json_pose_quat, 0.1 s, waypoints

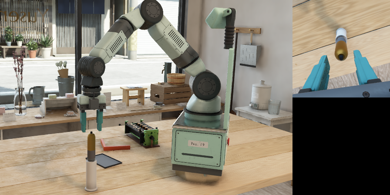R 368 284 240, 0 0 -100, -80 -60 0, 48. Camera -153 1513 623, 25 -95 -20, -97 -26 3
{"arm": {"position": [0.368, 0.284, 0.240], "rotation": [0.001, 0.895, -0.447, 0.001], "gripper": 0.048}}

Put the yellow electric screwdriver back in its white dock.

{"arm": {"position": [0.368, 0.283, 0.246], "rotation": [-0.001, 0.893, -0.450, -0.002]}}
